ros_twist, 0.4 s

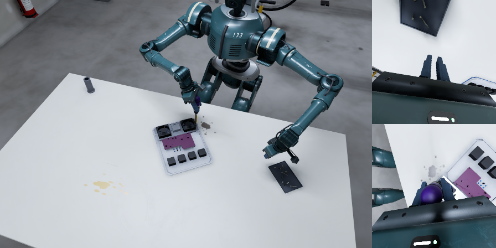R 398 30 159, -13 39 -91, 95 31 0, 32. L 403 438 79, -11 -21 -97, 89 -46 0, 13. Base. Camera 1160 492 1136, -51 -36 -78, -58 82 0

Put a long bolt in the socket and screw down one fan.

right_twist: {linear: {x: 0.000, y: 0.000, z: -0.003}, angular: {x: 0.00, y: 0.00, z: 0.00}}
right_gripper: {position: 0.000}
left_twist: {linear: {x: -0.008, y: 0.081, z: -0.025}, angular: {x: 0.36, y: 0.23, z: 1.18}}
left_gripper: {position: 0.013}
cmd_vel: {linear: {x: 0.000, y: 0.000}, angular: {z: 0.001}}
